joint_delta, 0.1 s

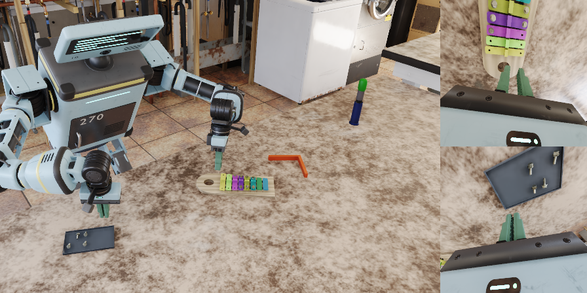R joints 107 38 -71 93 -90 103 88, 520 -201 70, -20 7 -98, -55 -83 5, 4. L joints 98 43 -55 103 75 -99 96, 551 220 96, 13 -15 -98, 68 -71 19, 16. Torso joints 321. Base. Camera 1482 -535 915, -66 54 -53, 62 78 3

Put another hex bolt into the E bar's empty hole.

R502435518433538493536496 L497480514530495521520500 B500500500
